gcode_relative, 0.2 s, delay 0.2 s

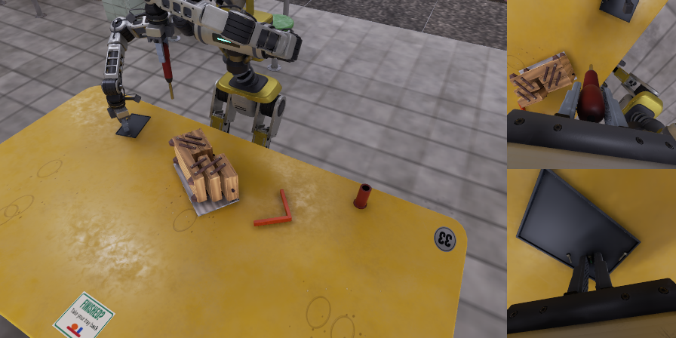R 372 -381 15, -1 0 -100, 47 88 0, 11. L 315 -126 397, 2 -2 -100, -94 -34 -1, 34. Base. Camera 1148 668 1008, -60 -32 -73, -47 88 0

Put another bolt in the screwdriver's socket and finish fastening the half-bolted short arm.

T2 G91 G1 X0.0 Y0.0 Z0.0 A0.0 B0.0 C0.0 S0.3
